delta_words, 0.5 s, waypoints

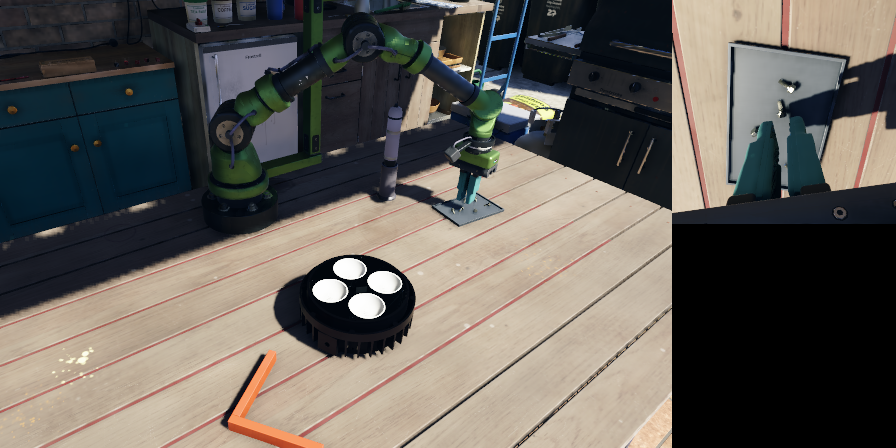R 330 551 976, 0 100 0, -76 0 66, 13. Camera 590, 2 55 83, 100 -4 0

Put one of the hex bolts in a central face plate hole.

R down 23 away 2 cw 1
